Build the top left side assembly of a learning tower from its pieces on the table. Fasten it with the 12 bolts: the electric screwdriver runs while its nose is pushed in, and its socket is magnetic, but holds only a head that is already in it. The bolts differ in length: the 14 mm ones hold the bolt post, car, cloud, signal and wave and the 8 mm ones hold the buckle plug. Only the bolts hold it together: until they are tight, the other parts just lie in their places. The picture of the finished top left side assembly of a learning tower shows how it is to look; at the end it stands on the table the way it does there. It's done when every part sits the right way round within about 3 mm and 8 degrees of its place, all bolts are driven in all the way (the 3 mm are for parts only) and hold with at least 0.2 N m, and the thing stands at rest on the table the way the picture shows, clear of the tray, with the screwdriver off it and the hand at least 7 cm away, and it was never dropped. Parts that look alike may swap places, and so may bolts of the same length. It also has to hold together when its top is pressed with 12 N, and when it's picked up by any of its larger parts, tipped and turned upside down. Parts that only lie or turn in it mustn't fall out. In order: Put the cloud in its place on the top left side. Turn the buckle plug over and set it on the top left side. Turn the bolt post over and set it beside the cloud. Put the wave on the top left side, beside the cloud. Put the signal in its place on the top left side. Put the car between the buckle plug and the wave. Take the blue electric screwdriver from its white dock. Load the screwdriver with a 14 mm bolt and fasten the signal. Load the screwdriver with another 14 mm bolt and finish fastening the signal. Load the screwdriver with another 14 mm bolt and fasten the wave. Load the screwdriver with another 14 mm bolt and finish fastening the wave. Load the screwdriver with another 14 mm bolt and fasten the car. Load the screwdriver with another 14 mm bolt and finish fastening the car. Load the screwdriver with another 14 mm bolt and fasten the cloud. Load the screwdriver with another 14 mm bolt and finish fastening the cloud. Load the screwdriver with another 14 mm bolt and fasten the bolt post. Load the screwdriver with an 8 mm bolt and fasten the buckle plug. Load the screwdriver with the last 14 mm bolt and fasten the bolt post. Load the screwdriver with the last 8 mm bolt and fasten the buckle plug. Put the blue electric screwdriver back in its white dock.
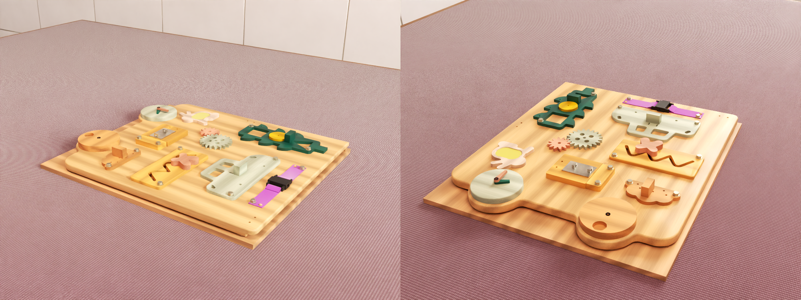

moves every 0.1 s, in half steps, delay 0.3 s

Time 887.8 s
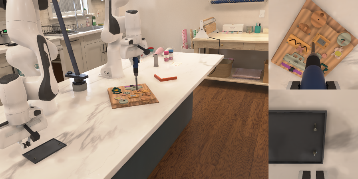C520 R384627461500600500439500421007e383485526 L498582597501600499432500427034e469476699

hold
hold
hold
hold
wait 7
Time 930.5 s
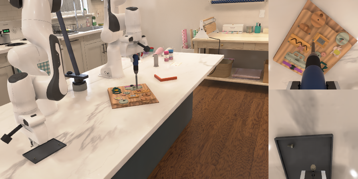C520 R392627462500600500425500566002e395486531 L498578596501600499432500427034e466475700

R537488539511456483500 L469458423500510500500
R540486542512452481500 L469456417499512501500
R543484542511450480500 L466454414499514501500
R544484540510450479500 L468454416500514500500
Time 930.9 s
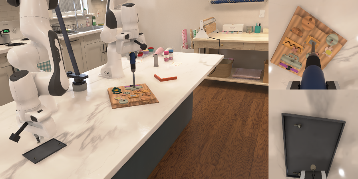C520 R397625468507600506412503548002e391484533 L493572585501600500428501431034e472477696

R544484543510452476500 L466454414500512500500
R543484545508452474500 L466454414497512500500
R543484545505452474500 L466458417497512500500
R544484543504454473500 L471462424499510499500
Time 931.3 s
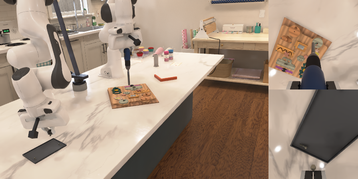C520 R407622477517597518402515513002e386481536 L486563567501600500421500438034e481484686

R546484542504454470500 L472472440500508500500
R543484542502454469500 L478480456
R543482542500456469500 L486492478497502500500
R543482542498458467500 L491496489
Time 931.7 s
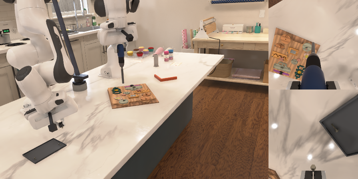C520 R416618486528592529408534479002e382479540 L480554550501600500417500445034e483494672

R544484543499458466500
R543484545498458465500 L499498499
R542484543497460463500
R543482542495462462500
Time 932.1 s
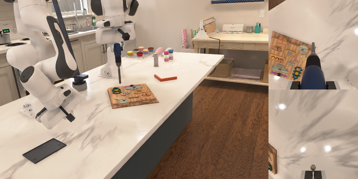C520 R425615495537584539431553451002e381478542 L477553546500600498416500446034e481499666

R543484542492464462500
R543484542491464461500
R543484545492466459500
R543484542492468459500
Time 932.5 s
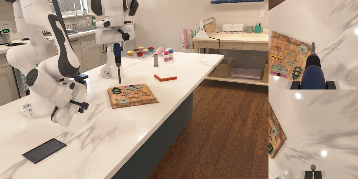C520 R435611504546574549466565433002e381477543 L477553546500600498416500446034e481499666

R543484542491468458500
R543482542489470456500
R543482542488472455500
R543482542487474454500
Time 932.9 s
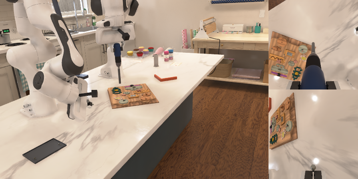C520 R444608514553563557505565424002e383477544 L477553546500600498416500446034e481499666

R543484542487476454500
R543484542487476454500
R542484540487478454500
R542484543487480454500
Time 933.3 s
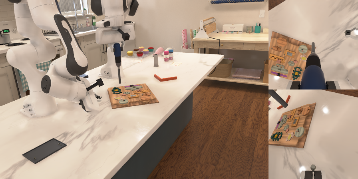C520 R454604523559550563541548423002e385478544 L477553546500600498416500446034e481499666

R540486542485484455500
R539488538487486459500
R532490531490490468500
R524494524494492477500
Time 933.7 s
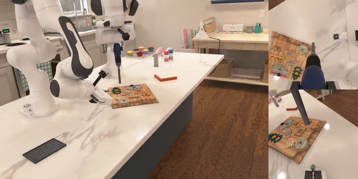C520 R463601532563536569566521428002e388479543 L477553546500600498416500446034e481499666

R514500517497496489500
R506502508
R503500503
hold
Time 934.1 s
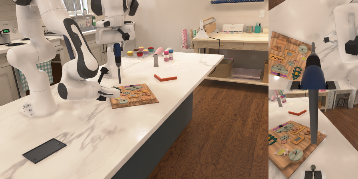C520 R469599538565527571574500432002e392481542 L477553546500600498416500446034e481499666

R500500500
hold
hold
hold
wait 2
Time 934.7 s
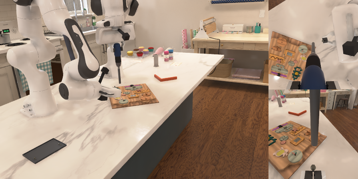C520 R470599539565527571574500432002e392481542 L477553546500600498416500446034e481499666

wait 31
R501500501
R506500506500504500500
R511500511500508500500
R520500519500514500500
R524500524500516500500
R520500522500514500500
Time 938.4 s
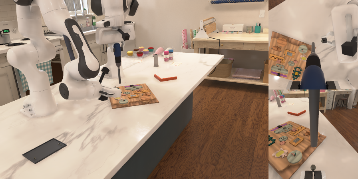C520 R471599539567527570572500431002e392481542 L477553546500600498416500446034e481499666

R514500517500510500500
R510498510
R506496506
R503494503
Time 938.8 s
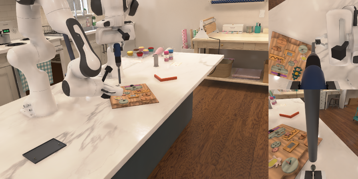C520 R475599544573527563565500424002e392480545 L477553546500600498416500446034e481499666

R501494501
R500496500
R500498500
R500498500
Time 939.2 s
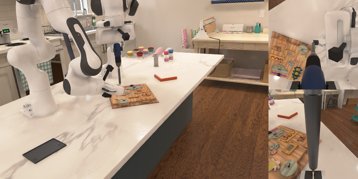C520 R476598545574527562564500423002e392480547 L477553546500600498416500446034e481499666

R500496500500498500500
R500496500500492500500
R500498500500490500500
R500498500500504500500
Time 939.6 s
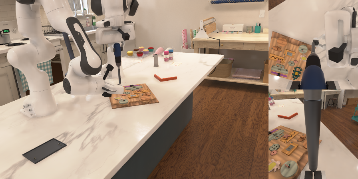C520 R476598545574527562564500423002e392479547 L477553546500600499416500446034e481499666

R500498500500522500500
R500498500500514500500
R500498500500494500500
hold
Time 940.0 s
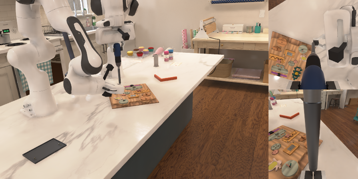C520 R476597545574527562564500423002e392479547 L477552546500600499416499446034e481499666

R500496500
hold
hold
hold
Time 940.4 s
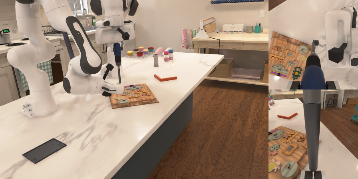C520 R476597545574527562564500423002e391479548 L477552546501600498416500446034e481499666

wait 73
R500500500501498499514
R500500500501498499511
R500500500500500500500
hold
hold
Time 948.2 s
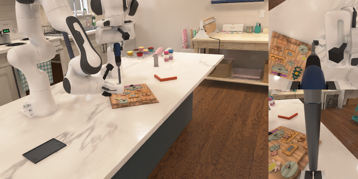C520 R476597545574527562564500424002e391479547 L477552546501600498416500446034e481499666

L499496501
R499502499
R496502496
R490502493 L503496503
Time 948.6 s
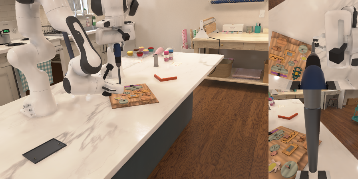C520 R476597545574527562564500423013e391479547 L477553546500600499416500446034e481499666

R480504483500502503500 L507498510
R471506472502502510496 L513498518
R460512458502506521500 L513504538500498500500
R453518446502510533500 L511508558501496501500e509460554
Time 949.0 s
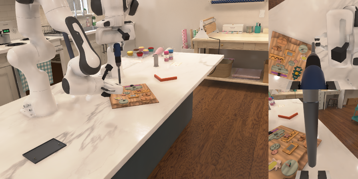C520 R475597544574527562564500423013e391479547 L477553546500600498416500446034e481498667

R447522437502512541505 L505516578500494500500
R445526433502516549515 L501522593500492500500
R442526430501520551500 L497524600503492500500
R442528430499522552500 L496524602503492500500
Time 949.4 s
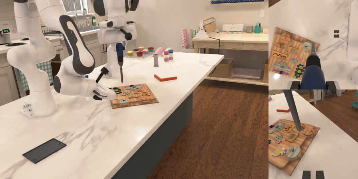C520 R466601534571539558559513420007e387478547 L479554556500600498417499444034e483492674

R442530430498524551496 L494526603503492500500
R442530430497526550500 L493526605503492500500
R442530430495528548500 L496528605503492500500
R442528427494530547500 L496526602501492499500
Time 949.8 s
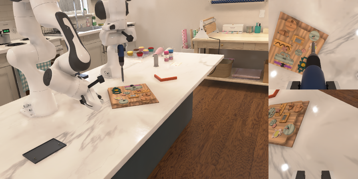C520 R453606520560563550537533413022e383476548 L479560577500600498420499439034e474480692

R442530430492532545500 L496524602501490499500
R442530430489534545500 L494522603501490499500
R442528430486536543500 L494524603501492499500
R441526429485536541500 L494524603501492499500
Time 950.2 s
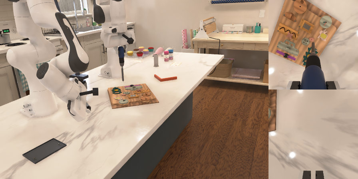C520 R440612504544582537505539408006e382477546 L478566599500600498424499435034e447474705

R441526429484538540500 L493524602503492500500
R442526430482538536500 L493526599504492499500
R444528434481536531500 L496530585504494499500
R448528441481532529500 L497534567503496500500
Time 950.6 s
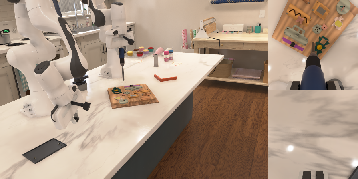C520 R428618489524595520470527409006e384478543 L477572621501600497429499430034e427477719

R461526454483526523500 L498536542503496500500
R474524466489518514500e539520488 L499532521
R486520483494508509500 L499524507
R494514494 L499514501
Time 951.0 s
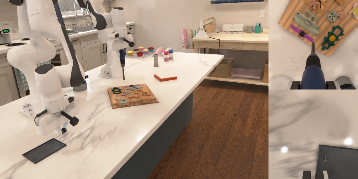C520 R416624476505600504443506418006e390481538 L476579638501600498432499427034e417482732

R500506500499500501500 L500506500
R500502500
hold
hold
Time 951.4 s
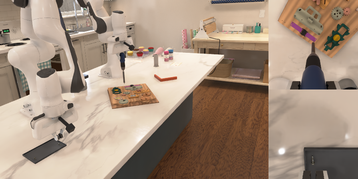C520 R414627473500600501439501421006e395485536 L476584639501600499432500426034e418481731

hold
hold
hold
hold
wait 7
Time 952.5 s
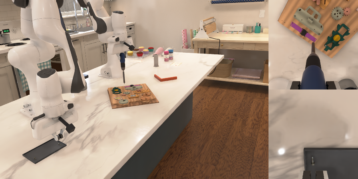C520 R414627473500600500438500421006e396485536 L476584639501600499432500426034e419481731

hold
hold
hold
hold
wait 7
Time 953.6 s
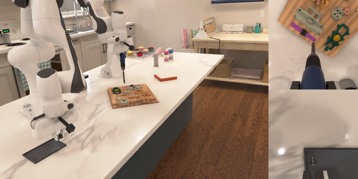C520 R414627473500600500438500421006e396485536 L476584639501600499432500426034e419481731

hold
hold
hold
hold
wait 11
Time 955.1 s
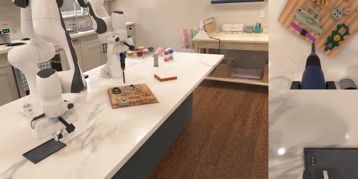C520 R414627473500600500438500421006e396485536 L476584639501600499432500426034e419481731

hold
hold
hold
hold
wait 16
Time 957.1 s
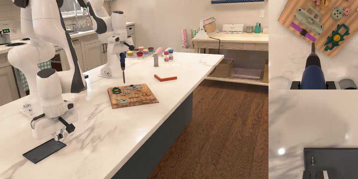C520 R414627473500600500438500421006e396485536 L476584639501600499432500426034e419481731

hold
hold
hold
hold
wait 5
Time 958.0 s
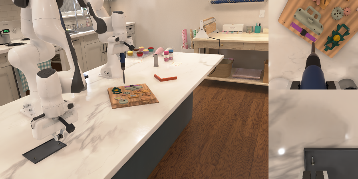C520 R414627473500600500438500421006e396485536 L476584639501600499432500426034e419481731

hold
hold
hold
hold
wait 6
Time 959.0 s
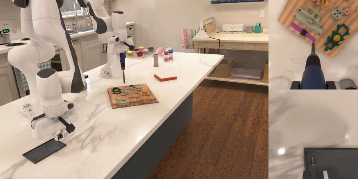C520 R414627473500600500438500421006e396485536 L476584639501600499432500426034e419481731

hold
hold
hold
hold
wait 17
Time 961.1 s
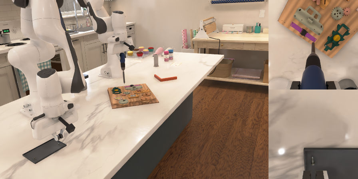C520 R414627473500600500438500421006e396485536 L476584639501600499432500426034e419481731

hold
hold
hold
hold
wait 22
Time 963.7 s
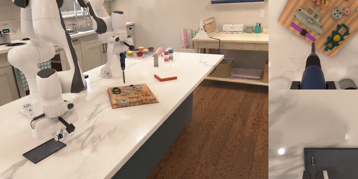C520 R414627473500600500438500421006e396485536 L476584639501600499432500426034e419481731

hold
hold
hold
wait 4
R500502500
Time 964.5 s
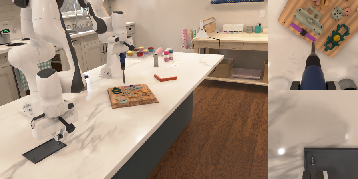C520 R414627473500600500438500421006e396485536 L476584639501600499432500426034e419481731

R500508500503500497500 L499502499
R500514500508500494500 L499506499
R501524501513500490500 L500510500
R504530501515500487500 L500514500
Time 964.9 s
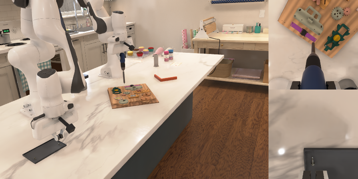C520 R414628473500600500439501421006e396485536 L476584639501600499432500426034e419481731

R501526501513500490500 L499514499e504498487
R500516500507500493500 L499510499
R500510500 L500506500
R499508501 L500504500
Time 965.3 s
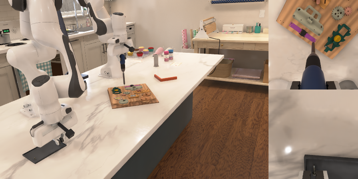C520 R414633473508599510439512422006e396488530 L476587639501600499432500426034e420480729

L500502500
R499502499500500500503 L500502500
R499500499500500500503 L500502500
R499500499 L500502500
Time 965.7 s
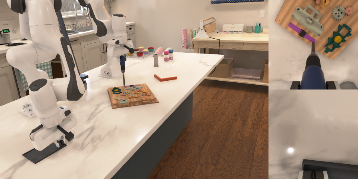C520 R414635473510599512439515422006e396489527 L476588639501600499432500426034e420480728

R499500499
R497500497
hold
R499500499
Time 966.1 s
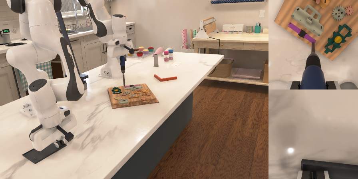C520 R414635473510599512439515422009e395489527 L476589639501600499432500426034e421480727

R501500499499500501500
R501500499496500504500
R500502500490500507500
R497502500486500512500
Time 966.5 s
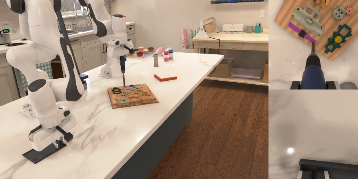C520 R413635473510599511439515422009e395489527 L476589639501600499432500426034e421480727

R499502501486500512500
R503502500489500509500
R500502500
R500500500497500503500
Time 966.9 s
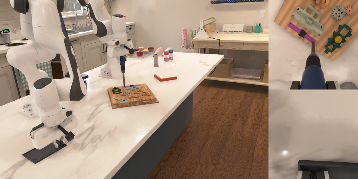C520 R413636473503600504439505421009e398490528 L476589639501600499432500426034e421480727

hold
R500500500500500500500
R500500500
hold
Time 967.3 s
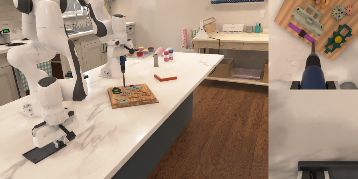C520 R413636473500600500438500421009e400490530 L476589639501600499432500426034e421480727

hold
hold
hold
hold
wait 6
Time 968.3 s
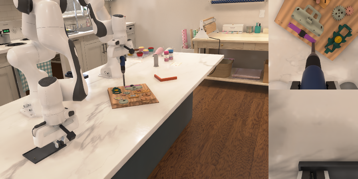C520 R413636473500600500438500421009e400490530 L476589639501600499432500426034e421480727

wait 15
R500500500500500500491
L500502500
L500504500
L500508500
L500508500
L500510500
L500510500
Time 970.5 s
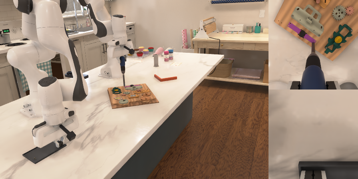C520 R413636473500600500438500421002e400490530 L476590639501600499432500426034e421479727

R500498500
R500494500
R500484500
R500476500
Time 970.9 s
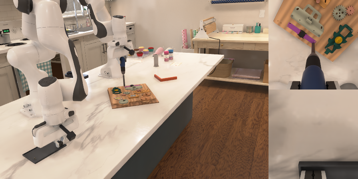C520 R413636473500600500438500421002e400490530 L476591639501600500432501426034e422479726

R500470500
R500470500
R500474500
R500482500
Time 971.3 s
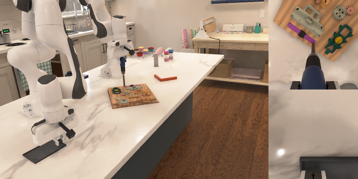C520 R413633473500600500438500421002e399488532 L476591639501600500432501426034e422479726

hold
L499508501
hold
hold
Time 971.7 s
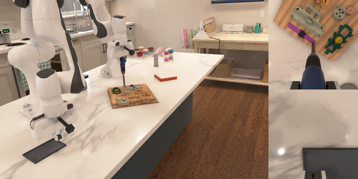C520 R413627472500600500438500421002e396485536 L476591639501600500432501426034e422479726

hold
hold
hold
hold
